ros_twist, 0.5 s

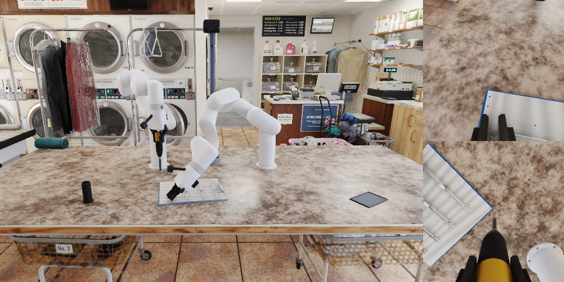R 295 -279 247, 0 2 -100, -57 -82 -1, 35. L 527 -184 44, 23 -67 -71, -95 -32 0, 10. Camera 1715 -6 627, -96 0 -27, 0 100 0

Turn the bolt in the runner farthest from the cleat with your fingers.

right_twist: {linear: {x: 0.000, y: 0.000, z: 0.000}, angular: {x: 0.00, y: 0.00, z: 0.00}}
right_gripper: {position: 0.000}
left_twist: {linear: {x: -0.002, y: -0.001, z: 0.000}, angular: {x: 0.00, y: 0.00, z: 0.31}}
left_gripper: {position: 0.009}
